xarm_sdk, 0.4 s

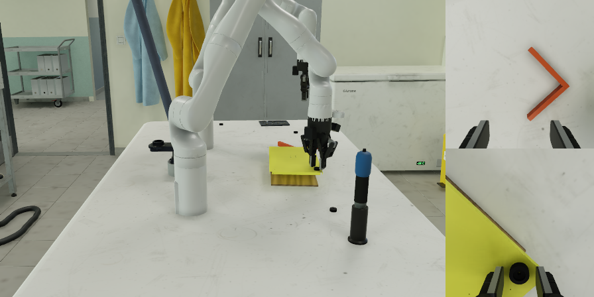R 457 -142 848, 0 0 -100, 64 -77 0, 32. L 490 345 981, 0 0 -100, -26 -97 0, 58. Camera 166 -1569 1303, -1 96 -28, 100 1 -1
right.set_servo_cartesian([456.9, -142.3, 847.5, -179.9, 0.0, 39.9])
right.set_gripper_position(315)
left.set_servo_cartesian([490.4, 344.7, 981.4, -179.9, -0.2, -14.8])
left.set_gripper_position(581)

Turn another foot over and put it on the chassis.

right.set_servo_cartesian([454.6, -142.3, 875.7, -179.9, 0.1, 39.9])
left.set_servo_cartesian([490.4, 344.8, 981.5, -179.9, -0.2, -14.8])
